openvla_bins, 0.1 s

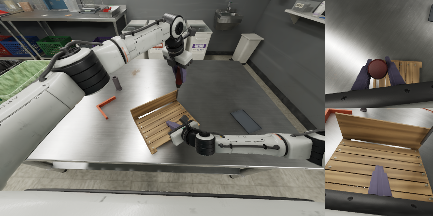R 36 85 595, -41 -13 90, 85 -41 33, 0. L 97 -161 579, 26 41 87, 67 57 -47, 37. Base. Head 2 51. Camera 550, 0 -63 -78

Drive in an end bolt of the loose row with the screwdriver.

128 128 128 128 128 128 0 128 128 128 128 128 128 40 128 128 128 128 128
